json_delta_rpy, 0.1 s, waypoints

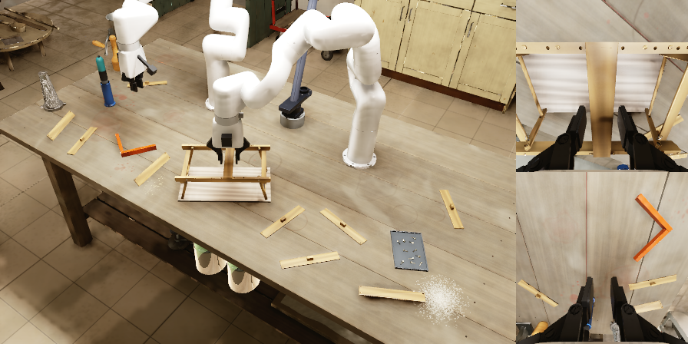R 370 -480 200, 0 0 -100, 100 7 0, 24. L 454 21 130, 0 1 -100, -56 83 1, 44. Camera 1419 793 1126, -63 -42 -65, -56 83 0

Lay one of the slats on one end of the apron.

{"right": {"position": {"x": -0.5, "y": 0.5, "z": 0.9}, "rotation": {"roll": 0.3, "pitch": 0.3, "yaw": 0.1}}, "left": {"position": {"x": -0.4, "y": 0.5, "z": 6.0}, "rotation": {"roll": -0.2, "pitch": -0.1, "yaw": -0.6}}}
